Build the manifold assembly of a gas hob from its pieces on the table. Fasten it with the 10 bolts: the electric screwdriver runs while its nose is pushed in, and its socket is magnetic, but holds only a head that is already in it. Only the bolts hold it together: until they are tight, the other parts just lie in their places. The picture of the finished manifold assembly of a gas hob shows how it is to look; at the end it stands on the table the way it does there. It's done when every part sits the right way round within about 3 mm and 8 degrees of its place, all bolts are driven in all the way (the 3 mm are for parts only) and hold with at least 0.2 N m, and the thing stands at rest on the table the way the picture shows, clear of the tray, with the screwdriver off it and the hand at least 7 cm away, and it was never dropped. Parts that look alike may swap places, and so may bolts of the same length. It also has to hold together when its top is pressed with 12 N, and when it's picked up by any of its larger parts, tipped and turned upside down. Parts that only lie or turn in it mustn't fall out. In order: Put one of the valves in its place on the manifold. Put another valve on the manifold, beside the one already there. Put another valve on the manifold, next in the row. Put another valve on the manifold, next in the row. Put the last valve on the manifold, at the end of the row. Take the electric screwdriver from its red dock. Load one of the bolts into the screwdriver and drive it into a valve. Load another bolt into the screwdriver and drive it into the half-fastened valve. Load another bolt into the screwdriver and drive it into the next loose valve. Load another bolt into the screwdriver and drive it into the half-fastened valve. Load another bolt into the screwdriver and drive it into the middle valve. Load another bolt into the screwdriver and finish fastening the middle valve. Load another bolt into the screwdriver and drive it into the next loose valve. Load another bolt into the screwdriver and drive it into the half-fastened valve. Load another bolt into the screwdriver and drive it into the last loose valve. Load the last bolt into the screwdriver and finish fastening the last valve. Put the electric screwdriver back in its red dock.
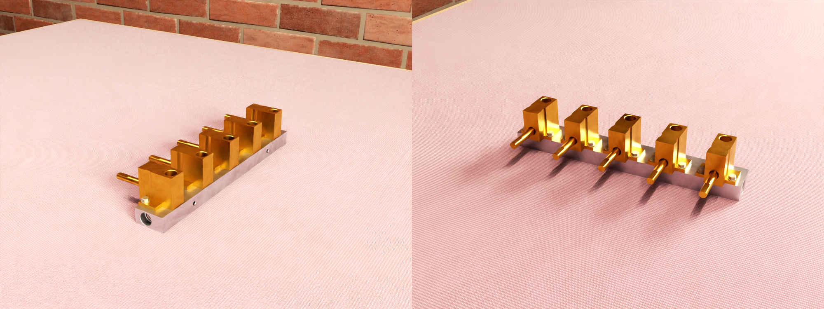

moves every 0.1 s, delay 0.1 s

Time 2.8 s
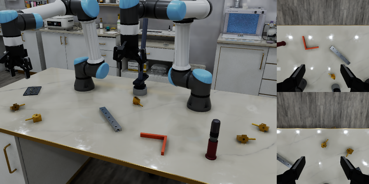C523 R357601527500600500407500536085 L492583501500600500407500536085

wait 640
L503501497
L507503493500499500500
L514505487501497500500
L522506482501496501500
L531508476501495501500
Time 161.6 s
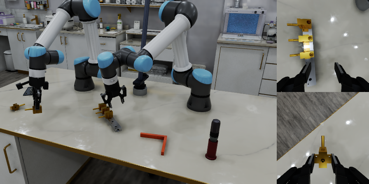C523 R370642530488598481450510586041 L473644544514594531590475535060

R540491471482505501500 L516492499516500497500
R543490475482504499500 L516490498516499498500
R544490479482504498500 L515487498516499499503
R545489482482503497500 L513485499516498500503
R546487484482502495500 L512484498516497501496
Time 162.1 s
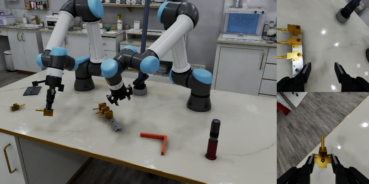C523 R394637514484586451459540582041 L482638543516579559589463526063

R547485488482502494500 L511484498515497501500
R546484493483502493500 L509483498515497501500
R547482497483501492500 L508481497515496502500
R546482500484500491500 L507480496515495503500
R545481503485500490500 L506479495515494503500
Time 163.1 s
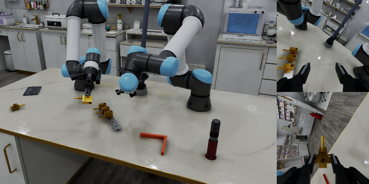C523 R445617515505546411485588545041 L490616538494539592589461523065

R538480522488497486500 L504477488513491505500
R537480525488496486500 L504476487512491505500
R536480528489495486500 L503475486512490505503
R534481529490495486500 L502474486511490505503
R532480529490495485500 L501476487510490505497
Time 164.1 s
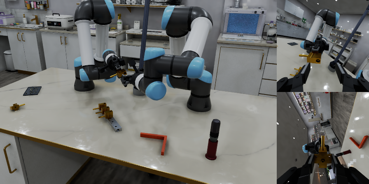C523 R479597544533503406530595513041 L490594529461505592585464538064

R506495508498498496500 L498500507
hold
hold
L500500500
hold
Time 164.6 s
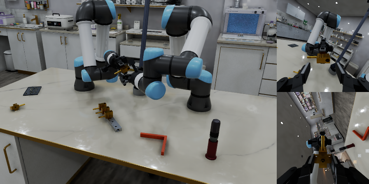C523 R482595548535498406534593511041 L489594532460504591585465539064

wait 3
L499500502
L498500505500500500494
L497501508
L496501511500500500490
L495501513
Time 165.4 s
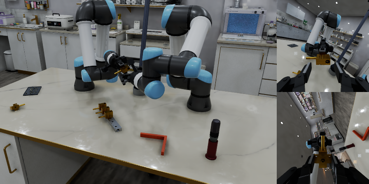C523 R482595548535498406534593511041 L488594535460503591585464539054

L494501514
L495501512
L496501510
L497500506
L499499503
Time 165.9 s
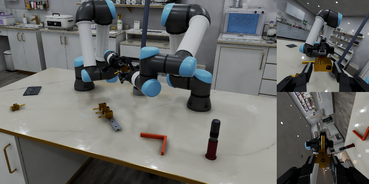C523 R482595548535498406534593511041 L485595541460503591585464539054

L500499501
hold
L500500500501500500460
L500500500501500500460
L500500500500500500460
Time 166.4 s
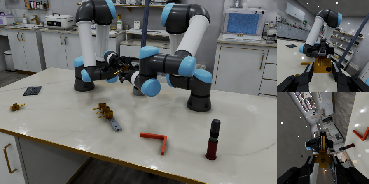C523 R482595548535499406534593511041 L485594541460503591585464539042

R500500500499500500500 L500500500500500500490
L500500500500500500490
L500500500500500500490
R500499500
hold
hold
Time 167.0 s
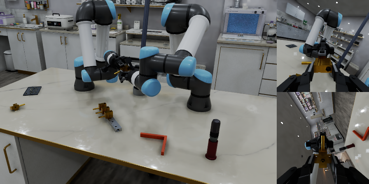C523 R482595548535498406534593511041 L485594541460503591585464539042

hold
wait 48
R500500500500500500515
hold
R500500500
hold
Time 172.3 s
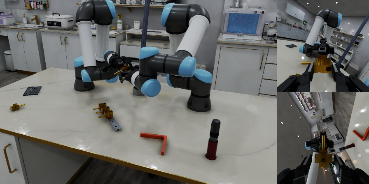C523 R482595548535498406534593511057 L485595541460503591585464539042

R500500501
R498500506
R495501511
R491503514501501502500
R487505512501502504500
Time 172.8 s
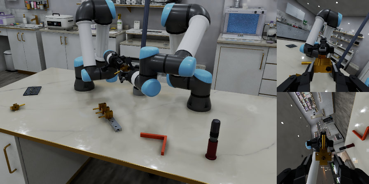C523 R480595551535498406534594511056 L485595541460503591585464539042

R481507504502503507500 L501501502
R476510492503504510500 L501503503499502500500
R473512478504506513500 L502506506497504499500
R469514468505507515500 L502509508495506498500
R467516466507506516500 L503514511493507498500
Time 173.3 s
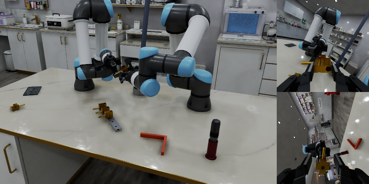C523 R468600547527509404517598514056 L486597543463506593586464536042

R465518467508506516500 L503518512492509497500
R463518469508505516500 L503519510491509497500
R460517471508505515500 L502519507491509497500
R457515473508505515500 L502520506490508497500
R457514477509504514500 L503520506490508497500
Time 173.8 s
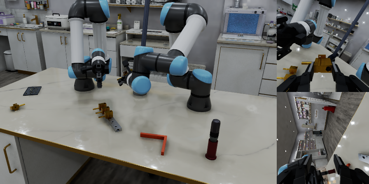C523 R447610530512528405490596527056 L487607548480522595590465527042

R457514479510504513500 L502520505489508497500
R457514481510503513500 L501520503489507497500
R456514485510502512500 L501519502489506497500
R453514488510502511500 L501520502489506497500
R451514490511502511500 L500519501488506497500
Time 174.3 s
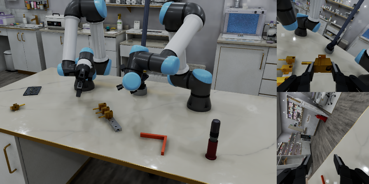C523 R423618519499546411470585544056 L488618550494542591591464522042

R451514493511502510500 L499517499488505497500
R452514496511501509500 L498516498488505497500
R451514498512500509500 L497517497488505497500
R451513501512500508500 L496516496487504498500
R453511504512500507500 L496515496487503498500
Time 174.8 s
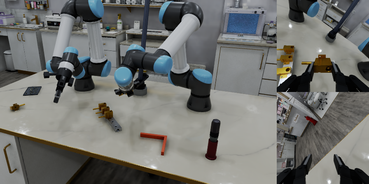C523 R396626516489562422456567560056 L487629549506561579591464521042

R452511507512499506500 L496514494487503498500
R452512509512499505500 L495513493487503499500
R452513511512498505500 L494512493487502499500
R452512514512498504500 L493512493487501499500
R453510517512498503500 L492510493487501499500
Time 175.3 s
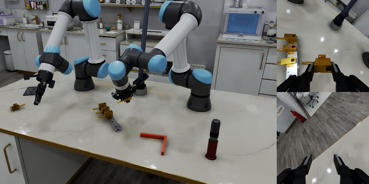C523 R370633521484576437448548571056 L485637546512577562591466525042

R455508520511497502500 L491508493486501500500
R457506523511497501500 L490507492486500501500
R458505526511497500500 L489507492487500501500
R458506529511496499500 L488506491487500501500
R460507531510496498500 L489504491487499502500
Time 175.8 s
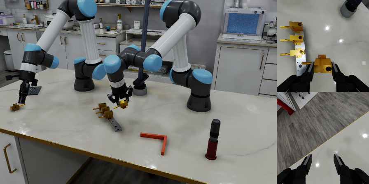C523 R345637533487587453443532576056 L479641541512590541591473531042

R461505533509496497500 L488502492487499502500
R461501535508495496503 L486501492486498502500
R466499537508495496503 L486500492487498503500
R470499541507495495495 L486498492487498504500
R473498541506495494500 L486497493488498504500
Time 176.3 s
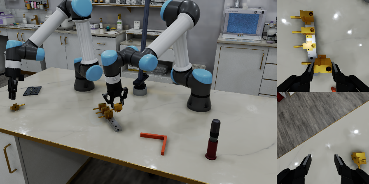C523 R325638553497594466437525574059 L472643537507598518591486539042

R475497541505495493500 L487497494489497504500
R477496540504494493500 L489500495491498504500
R480498539502495493500 L492505495493498503500
R487505532501496493500 L496512497495499502500
R494514523501497494500 L499517499
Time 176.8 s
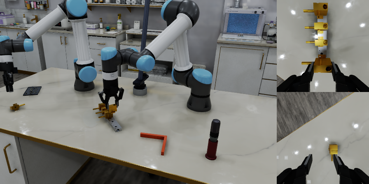C523 R313637575512595471434530569055 L466644533501600502590498544042

R499521511501498496500 L500518500499500500500
R502524502 L500516501
R503520498500499500500 L500511501
R503514498 L500506500
R502506498 L501502500
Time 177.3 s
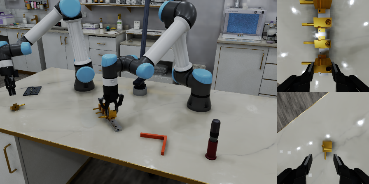C523 R313648579518594472433533567055 L466652534501600500590499544042

hold
R500500500
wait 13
L499500500
L499502500
L499505499
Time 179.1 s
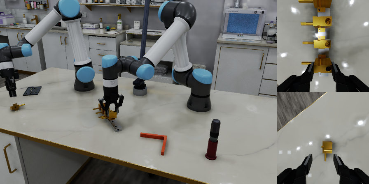C523 R313649578518594472433533567055 L466653534501600500590499544042

L500506499
L500506500
L500506500500500501500
L501506500
L501504500
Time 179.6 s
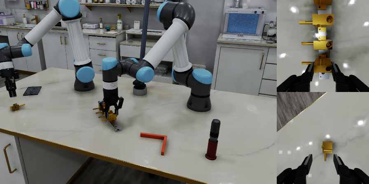C523 R313649578518594472433533567055 L466657533500600500590500544042

L500502501
L499502501
L499502501
hold
L499501500
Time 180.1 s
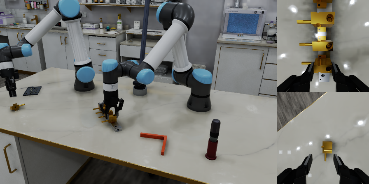C523 R313649578518594472433533567055 L466658534500600500590500544042

L499502500
hold
hold
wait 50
L500502500500500500514
hold
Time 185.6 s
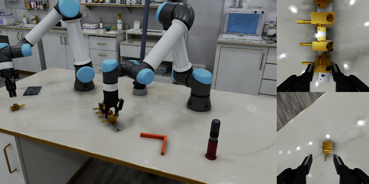C523 R313649578518594472433533567055 L466658534500600500590500544056

hold
hold
R500501500 L500497500
R501504499 L499492500
R502508498500500500477 L499485500
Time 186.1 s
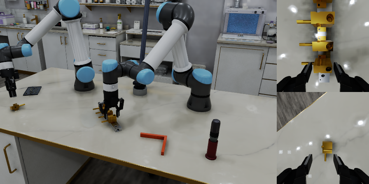C523 R313649578518594472433533567055 L466657534500600500590500544056

R503512497 L500478501
R502514496500500500472 L501474501
R503515496 L501475500
R503515496 L501481499
R502511496 L501490499
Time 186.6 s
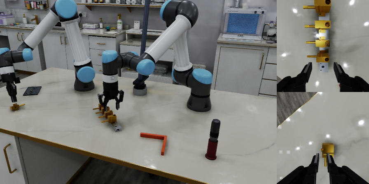C523 R315657576518594472433533567020 L466645534500600500590500544056

R502508497 L500496500
R501505498
R500503499 L500500500
hold
hold
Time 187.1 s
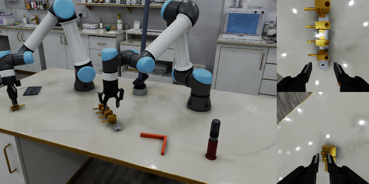C523 R315659575518594472433533567020 L466644534500600500590500544056

R500500500500500500480
hold
hold
hold
hold
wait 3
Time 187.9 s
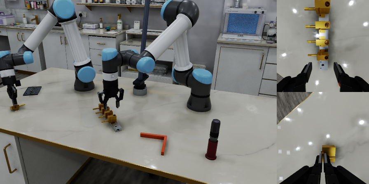C523 R315659575518594472433533567003 L466644534500600500590500544056

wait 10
R500500500
R499494500 L499498499
R499487500 L498497498
R499477500 L496495497501501500500
R500469499 L494495495502502501500
R501466495499497502500 L494493494502502501500
R503470490499494503500 L494492493502502500504
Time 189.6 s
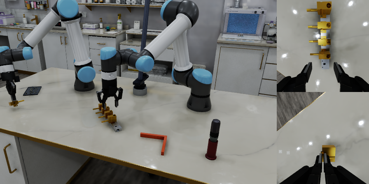C523 R315649575518594472433532566003 L464642532499600502590500543056

R505478484498491505500 L494491492502502501500
R506486479497489508500 L494492492502502501497
R508493477497487509500 L494490492502502501500
R510496475496486510500 L494490492502502501500
R511497474495486510500 L494490492502502501500
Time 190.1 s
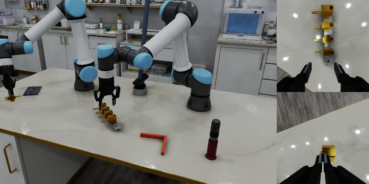C523 R319640564511595471417525550003 L461637528498600506592500539058

R512497474496485510500 L493490492502502500500
R513497474496485510500 L494489492502503501500
R514497474495486510500 L495489493502503501500
R516496474495486510500 L495489493502502501500
R519494475495486510500 L495490492502502501504
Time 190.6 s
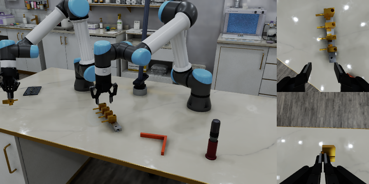C523 R326639550502594465403510523003 L457631524497600509594499534058

R520493476495486510500 L495490492502502501500
R521493476495485510500 L494489493502502501500
R521492476495485510500 L494489494502502501500
R521491476495486510500 L495489494502502501500
R522492477495486510500 L496489493502502501500
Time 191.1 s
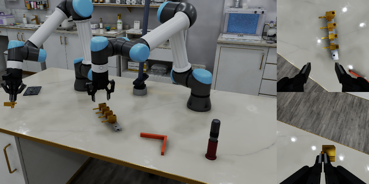C523 R337635536495590457400492495003 L455625520496599513595500531062

R524493477495486510500 L497489492502502502500
R524492478495486510500 L497489492502502502503
R525491479494486510500 L497488492502502501500
R527492481494486509500 L496488493502503501494
R530493481494486510500 L496488493502503501496
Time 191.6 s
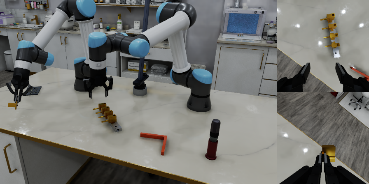C523 R350631524491584447408472471003 L453619515494598517596501527065

R530494481494486510500 L496488494502502502500
R531495483494486510500 L497488494502502502500
R532496484493486510500 L498489493502502501500
R533498485493487510500 L498489492502502501500
R534499487493487510500 L497489493502502502500
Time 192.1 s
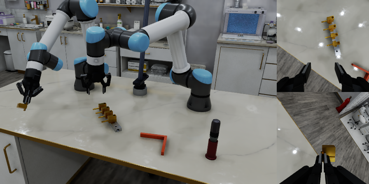C523 R368628514491576435426451453003 L451612512492598521597503523061

R536498488493486510500 L497488494502502502504
R538497490493486510500 L497487493501502502500
R538495491492487510500 L497488493501502501500
R539495492492487510500 L497488493502502502500
R539495493492488510500 L498489495502502502500
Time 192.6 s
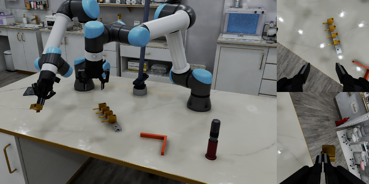C523 R388627508494565424451432446003 L449606508490597523598506519065

R540496495491488510500 L499488494502502502500
R541497497491487510500 L499488493502502502500
R542497499491487510500 L499489494502502502503
R543497502491488510500 L499491497501502501500
R544496506490488510500 L499497499501501501500
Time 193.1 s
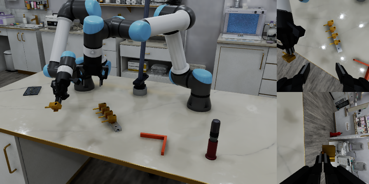C523 R411625507501552415478417449003 L449599505487595527598509516069

R545494509490488510500 L499502500501501501496
R545493511490488510500 L499506501
R544493513490488509500 L498510503
R539494514490490508500 L498511504
R532495514491492507500 L499509503
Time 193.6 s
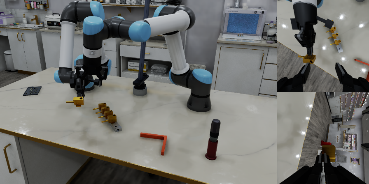C523 R435622513512537408505407463003 L448602506487595528598510514064

R522496510494494505500 L499506501
R514497506496496503500 L500505500
R507498503498497501500 L500503500
hold
hold
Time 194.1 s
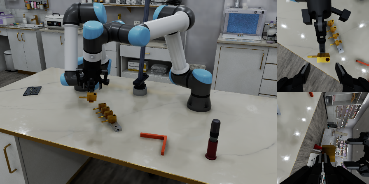C523 R444620517518530406514405472003 L448605506486595528598510514064

hold
hold
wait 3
L500502501
R500500500499500500500 L500506502500500500494
L500510503501499500500
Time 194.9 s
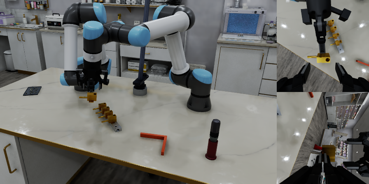C523 R444620517518530406514405472003 L448606507486595528598510514057

L500514504501499500497
L500516504500499500500
L500516505500499500500
L499513504
L498509503
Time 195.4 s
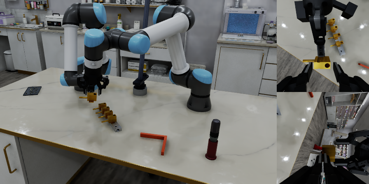C523 R444620517518530406514405472003 L447614509486595529598509516054

L499505502
L499503501
hold
L500501500
L501500500500500500460
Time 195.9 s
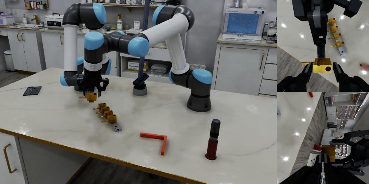C523 R444620517518530406514405472003 L447615509486595529598510516054

L500500500500500500460
L500500500500500500460
L501501500500500499490
L501500501500500500490
L500500501500500500490
hold
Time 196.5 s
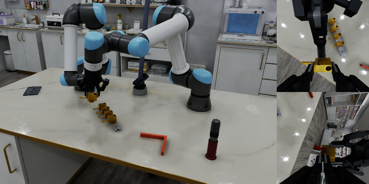C523 R444620517518530406514405472003 L447615509486595529598510516042

L500501500
hold
hold
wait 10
R500499500500501500514
R500499500500501500512
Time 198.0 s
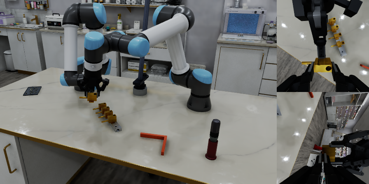C523 R444620517518530406514405472013 L447616509486595529598509516042

hold
R500501500 L500498500
hold
R499499503
R498497508
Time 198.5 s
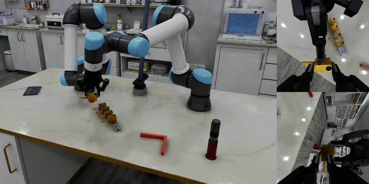C523 R444620517517530406514405472018 L447616509486595529598509516042

R495495514
R489495518501502499505
R480497516503504497500
R471500511505506496500 L501500500
R462503503506509495500 L502502501500499499500
